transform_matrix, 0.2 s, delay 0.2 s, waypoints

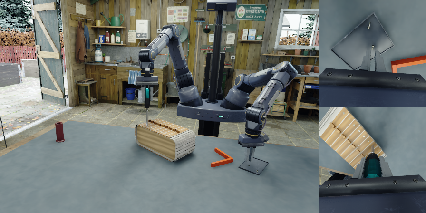R 490 -348 275, 13 6 -99, 36 -93 -1, 31. L 559 183 37, 0 0 -100, 34 -94 0, 9. Base. Camera 1608 -47 567, -94 -20 -28, -21 98 3
right matrix: 0.924 0.358 0.133 0.490 0.354 -0.934 0.059 -0.348 0.145 -0.007 -0.989 0.275; gripper: 0.031
left matrix: 0.939 0.344 0.000 0.559 0.344 -0.939 0.001 0.183 0.000 -0.001 -1.000 0.037; gripper: 0.009
base: 0.000 0.000 0.000

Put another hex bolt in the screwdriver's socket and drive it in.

right matrix: 0.933 0.356 0.054 0.503 0.355 -0.935 0.025 -0.344 0.060 -0.004 -0.998 0.276; gripper: 0.000
left matrix: 0.939 0.344 0.000 0.559 0.344 -0.939 0.007 0.184 0.002 -0.006 -1.000 0.019
base: 0.000 0.000 0.001
